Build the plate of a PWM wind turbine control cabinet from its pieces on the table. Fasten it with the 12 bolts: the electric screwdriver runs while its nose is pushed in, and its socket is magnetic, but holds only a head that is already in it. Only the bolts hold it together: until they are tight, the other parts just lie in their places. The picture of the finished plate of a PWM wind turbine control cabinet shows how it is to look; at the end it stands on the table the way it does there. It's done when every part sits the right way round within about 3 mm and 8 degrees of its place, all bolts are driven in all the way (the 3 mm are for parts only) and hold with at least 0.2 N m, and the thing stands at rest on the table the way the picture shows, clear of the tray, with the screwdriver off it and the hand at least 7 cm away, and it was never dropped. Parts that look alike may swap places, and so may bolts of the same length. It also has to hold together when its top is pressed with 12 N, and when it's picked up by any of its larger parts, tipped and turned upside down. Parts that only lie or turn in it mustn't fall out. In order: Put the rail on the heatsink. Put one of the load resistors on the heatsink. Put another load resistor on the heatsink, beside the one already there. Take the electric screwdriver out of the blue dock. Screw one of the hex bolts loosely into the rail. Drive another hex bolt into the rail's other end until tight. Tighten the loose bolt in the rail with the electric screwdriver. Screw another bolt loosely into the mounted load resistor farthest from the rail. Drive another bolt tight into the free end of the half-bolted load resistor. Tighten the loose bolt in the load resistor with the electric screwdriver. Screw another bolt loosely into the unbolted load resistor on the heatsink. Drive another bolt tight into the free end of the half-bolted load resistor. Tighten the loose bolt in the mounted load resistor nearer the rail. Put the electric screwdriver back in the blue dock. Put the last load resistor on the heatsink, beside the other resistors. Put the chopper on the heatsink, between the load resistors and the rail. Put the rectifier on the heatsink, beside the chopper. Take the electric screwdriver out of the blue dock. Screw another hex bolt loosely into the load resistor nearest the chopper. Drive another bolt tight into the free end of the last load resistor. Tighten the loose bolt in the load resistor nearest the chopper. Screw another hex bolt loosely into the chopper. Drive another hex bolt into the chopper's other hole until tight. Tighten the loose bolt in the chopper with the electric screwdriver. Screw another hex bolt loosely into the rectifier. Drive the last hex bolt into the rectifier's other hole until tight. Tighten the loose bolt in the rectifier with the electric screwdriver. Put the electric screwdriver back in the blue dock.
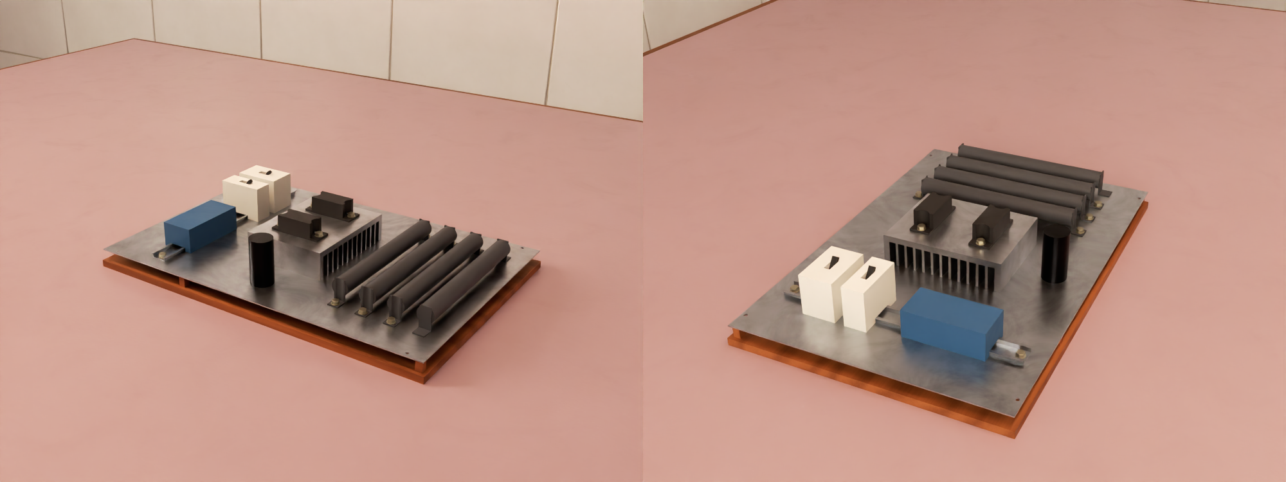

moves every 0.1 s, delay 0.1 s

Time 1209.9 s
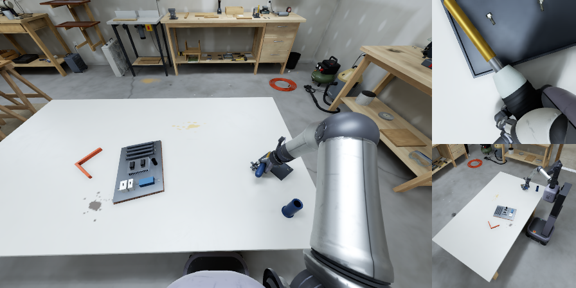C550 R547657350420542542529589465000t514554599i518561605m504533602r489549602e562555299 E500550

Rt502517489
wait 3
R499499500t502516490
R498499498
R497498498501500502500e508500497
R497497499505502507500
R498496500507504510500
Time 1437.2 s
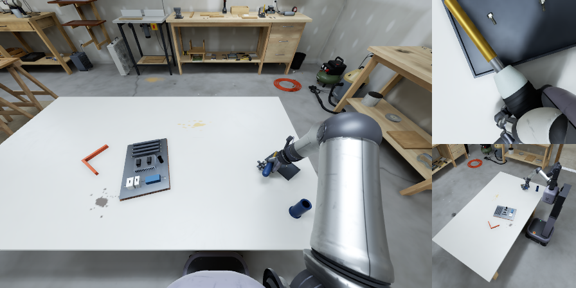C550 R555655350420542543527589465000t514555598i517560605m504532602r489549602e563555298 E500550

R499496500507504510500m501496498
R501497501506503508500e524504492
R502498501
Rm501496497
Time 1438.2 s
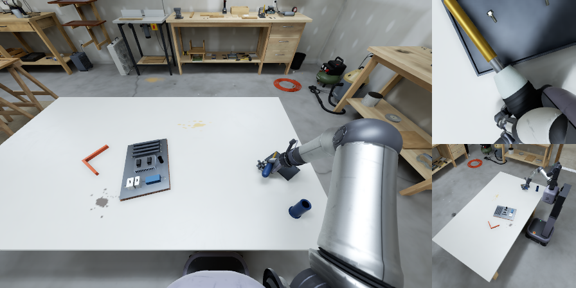C550 R555654351418531549517594470000t514555598i517560605m504531601r489549602e570556296 E500550

hold
R500499501m500497499
R499498500
R499496499
R499494498t502512493m501496497
R498489496m501495497
R497483494
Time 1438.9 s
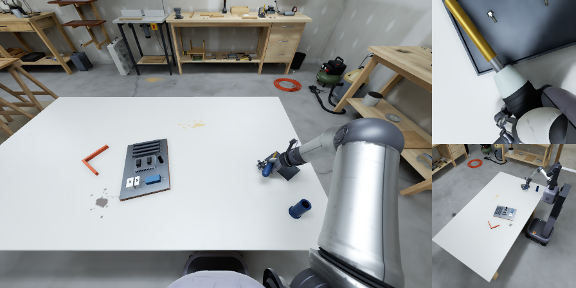C550 R555653350418530549517594470000t514555598i517561605m504532602r489549602e570555295 E500550

R497481493t503513491m500497498
R498483494t503514491
R499488495t503513492
R499492497t502511494
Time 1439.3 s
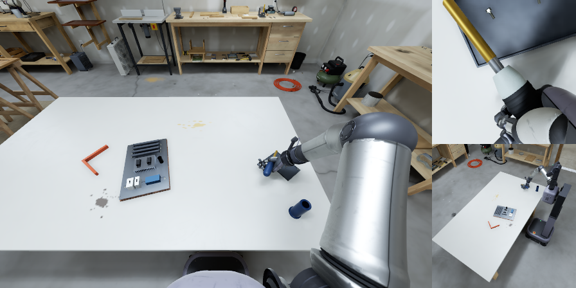C550 R554649349418530549517594470000t514556598i517560605m504532601r489549602e570551293 E500550

R500491498499503500500
R500488499497506501500t502513492
R501483499495511502500t502514491
R503481500492516503500
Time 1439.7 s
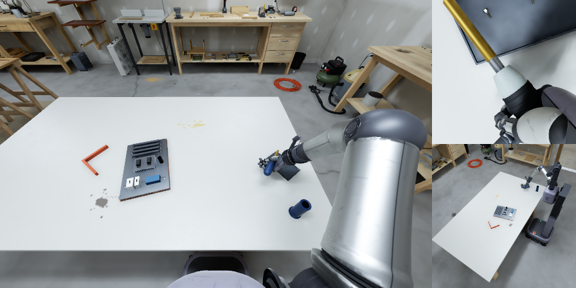C550 R554646348419531550516594469000t514554599i517560605m504532601r489549602e569548292 E500550

R505482502491520504500
R506486504490521505500t501512493
R507489505491522506500t501511493
R507492505490522507500
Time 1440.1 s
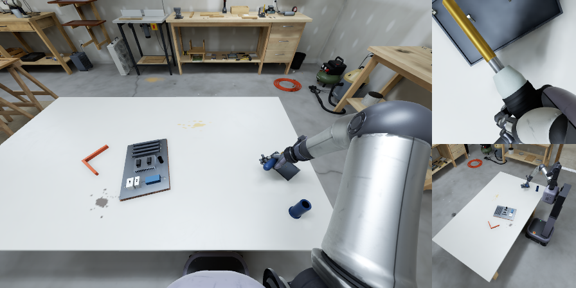C550 R556641349429532562505591459000t514555598i517560605m504532601r489549602e567544291 E500550

R507493505491523507500t502513492m500497499
R507493506490523507500
R507493506490523506500t501511493
R507493507490522506500t501512493
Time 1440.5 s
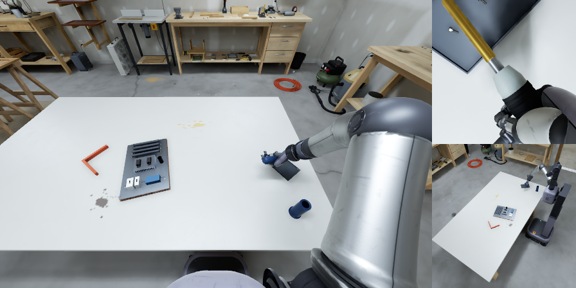C550 R559639352443534575486586450000t514555598i517560605m504532602r489549602e566542291 E500550

R507493507491522507500m501496497
R507492506491522507500
R507492506492523508500t502513492
R507492506493523508500t502514491m500497499
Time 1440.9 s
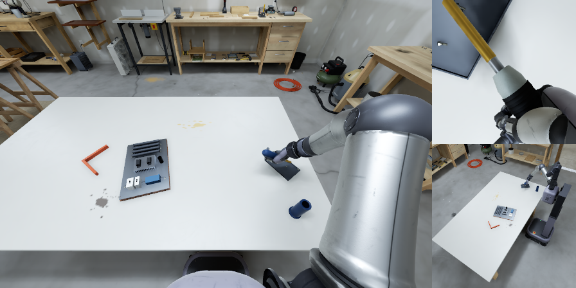C550 R562637354460539583467579448000t514554599i517560605m504532601r489549602e563541291 E500550

R507492506494523509500
R507492506496522510500t502512492e508497495
R507492506497522511500t502511493
R508493506498522512500m501496497
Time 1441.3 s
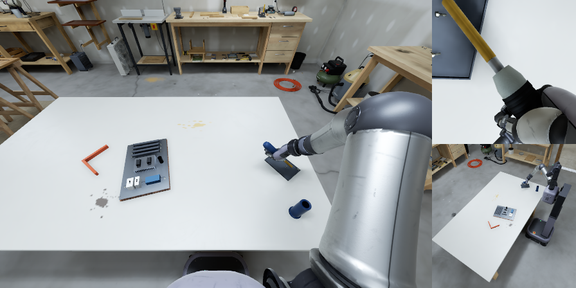C550 R566636357478542588447571453000t514556598i517560605m504533602r489549602e563540290 E500550

R507493506499522512500
R507493506499522512500
R507493507499523511500i500492498m500497499
R508493507499523512500
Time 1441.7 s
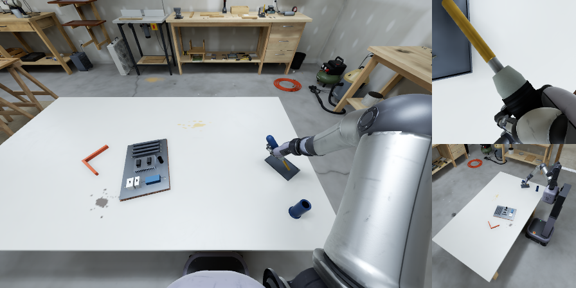C550 R569634359494541591429562468000t514556598i517560605m504531601r489549602e567540288 E500550

R508492507499523512500
R507492507499522512500
R508492507498522512500i499493499
R508492507498521511500m501496497
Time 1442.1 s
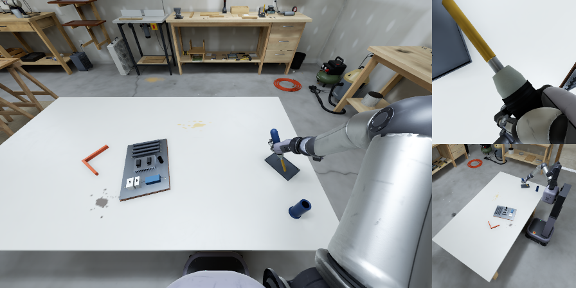C550 R572632362512542590415551487000t514556598i518560605m504532602r489549602e570539286 E500550

R506493506499519510500
R505493505499516508500t501510494
R503495503500511506500m500497499
R501496501500507503500m500498499
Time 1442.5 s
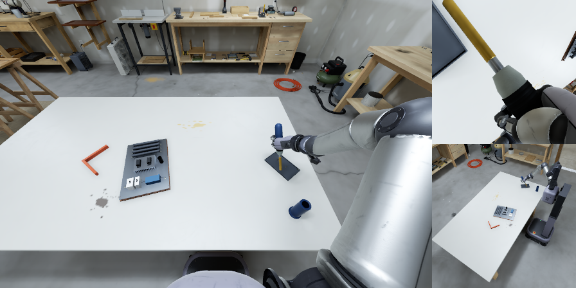C550 R575630364526545585409541506000t514556598i517560605m504531601r489549602e571539285 E500550

R500498500t502511493
hold
hold
hold
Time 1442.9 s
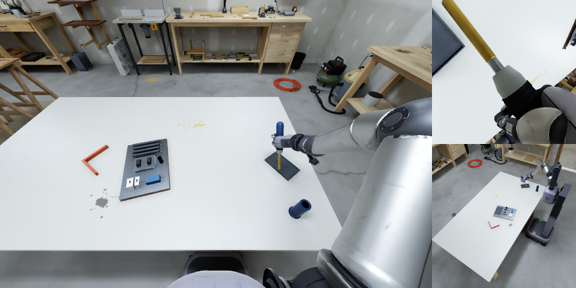C550 R576630365530546584409539511000t514556598i517560605m504532601r489549602e571539285 E500550

Rt501510494
hold
R498498499499500501500
hold
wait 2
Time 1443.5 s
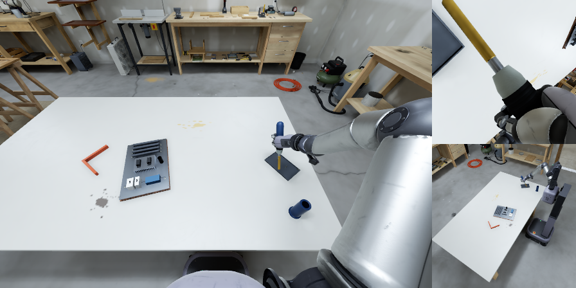C550 R576630365530547583408538511000t514555598i517560605m504532601r489549602e571539285 E500550

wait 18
Rm500498499
hold
hold
R499499499
R499499501500502500500
R499499503500505500500
R499498506500509500500e499501502
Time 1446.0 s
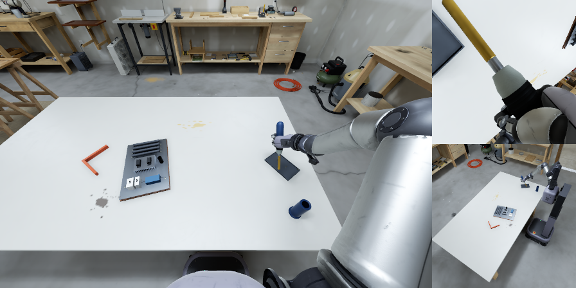C550 R576630365530547583408538512000t514555598i517560605m504532601r489549602e571539285 E500550

R499499509499513501500
R499499509499514501500
R498499508499513501500
R498499505500509501500
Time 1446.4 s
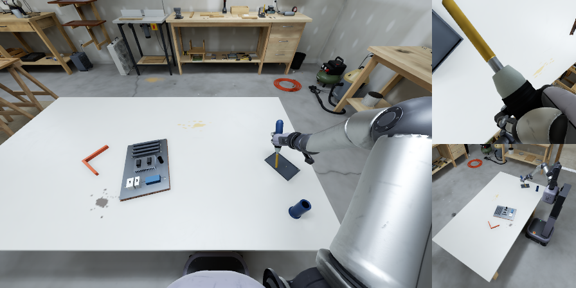C550 R576630368539547579410538522000t514555598i517560605m504532601r489549602e570539286 E500550

R499499503i500492498r500499500
R500499501500503500500
hold
R499498499
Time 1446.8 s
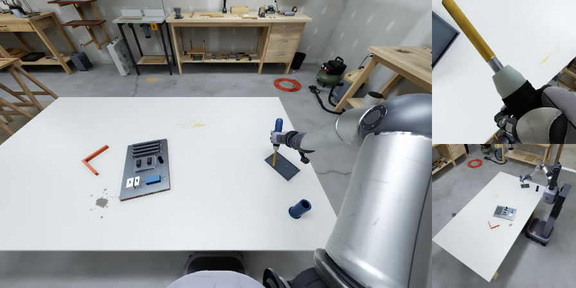C550 R576631369545547576412537529000t514555598i518560605m504532601r489548602e567539288 E500550

hold
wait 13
R499498499
R501498500502500500500
R504498502505500501500
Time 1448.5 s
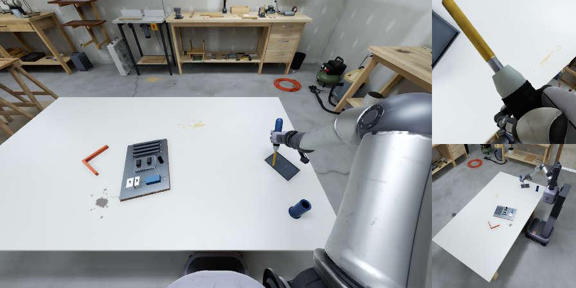C550 R576631369546547575412537530000t514555598i518560605m504532601r489548602e566539288 E500550

R508499505509500501500
R512499509514500501500m500497499
R515499512518500501500
R518498514521501501500
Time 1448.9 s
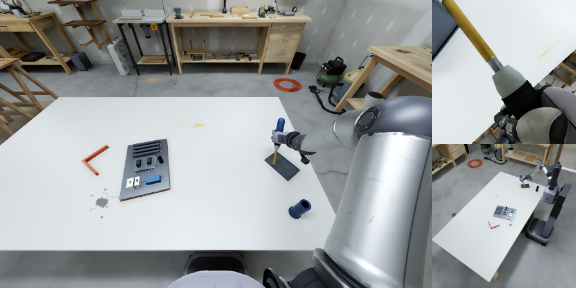C550 R579630371545541579412534533000t514555598i518560605m504532602r489548602e567542289 E500550

R520498515522501501500
R520499515522501501500m500497498
R518499513521501500500
R515499510517501500500
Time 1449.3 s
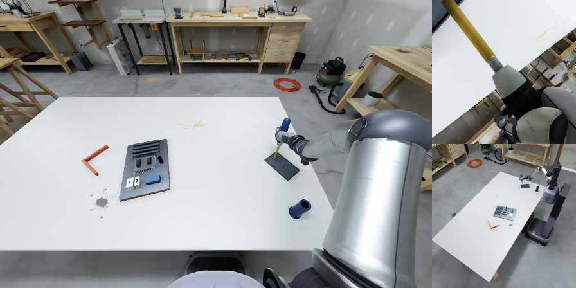C550 R585630376546523586412524540000t514555598i518560605m504532602r489548602e571550292 E500550

R510498506513500500500
R506498503
hold
hold
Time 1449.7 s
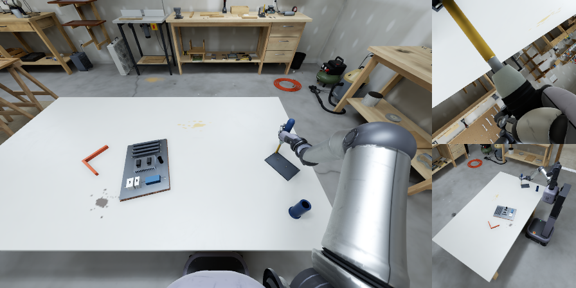C550 R589630379546508588412517544000t514555598i518560605m504532602r489548602e574557293 E500550

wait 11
Rm500497498
R498499500
R498500500
R499501500
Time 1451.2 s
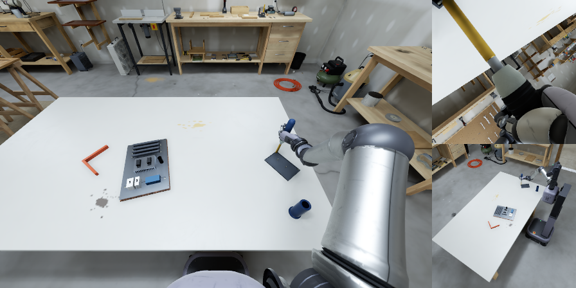C550 R589630380546507589412517544000t514555598i518560605m504531601r489548602e574557293 E500550

R499502499
hold
R499501499
R499500498
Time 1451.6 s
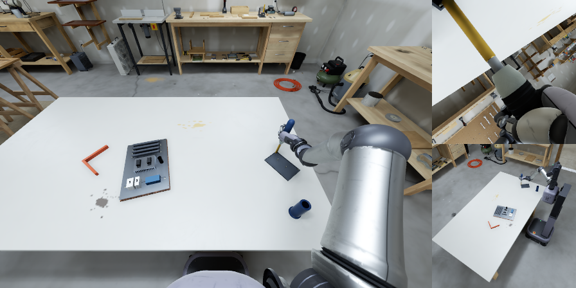C550 R589631380546507589412517544000t514555598i518560605m504531601r489548602e574558294 E500550

R499500497
R500500494
R501500490
R499500489500498500500e507498495
R496500491500493500500
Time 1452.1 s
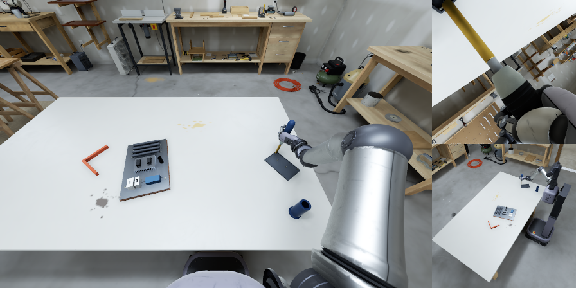C550 R589631379546508589412517544000t514555598i518560605m504531601r489548602e575558294 E500550

R492500495500486500500t502510494
R488500497500481500500
R486500499500477500500
R485500500500475500500
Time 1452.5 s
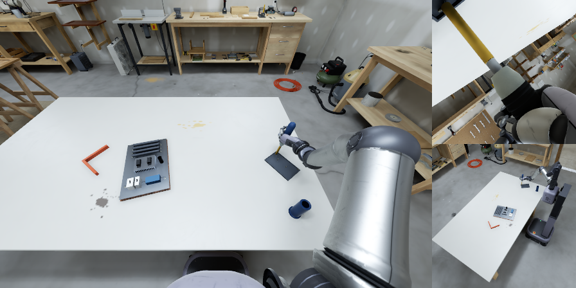C550 R587631377535507593407516534000t514555598i518560604m504531601r489548602e577558293 E500550

R486500502500476500500
R489500504500481500500
R494500506500488500500
R498500507
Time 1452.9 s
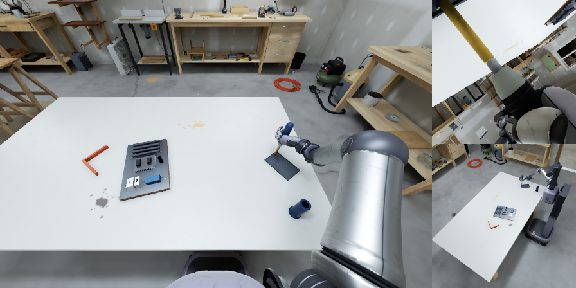C550 R583631378511507599402516509000t514555598i518560604m504531601r489548602e577562294 E500550

R501499508500497500500
R503499508
R505499507
R506499506
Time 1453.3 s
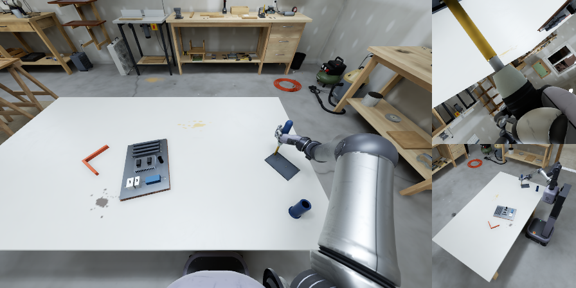C550 R583631380505508600401516503000t514555598i518560604m504531601r489548602e576565295 E500550

R506499505
hold
R503499503
hold
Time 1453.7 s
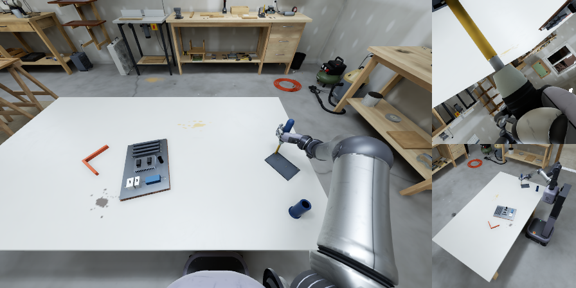C550 R584631382505508600401516503000t514555598i518560605m504531601r489548602e576568295 E500550

hold
hold
hold
hold
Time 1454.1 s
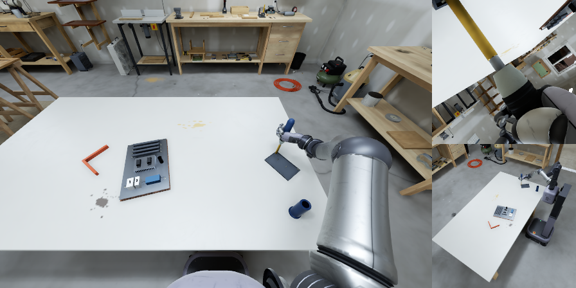C550 R585631383505508600401516503000t514555598i518560604m504531601r489548602e576568295 E500550

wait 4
R499498499t501510494
R498496499
R498494498
R497491497
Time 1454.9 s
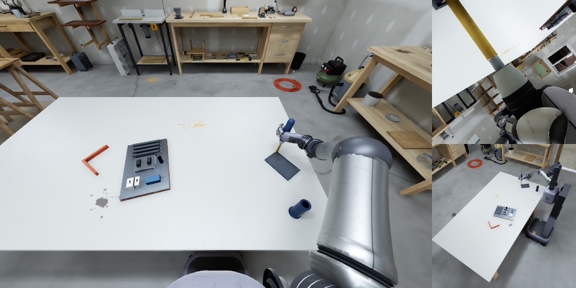C550 R585631382505508600401516504000t514555598i518560604m504531601r489548602e576568295 E500550

R497489496501501500500
R497489496
R498493497501500499500
R498496497500498499500
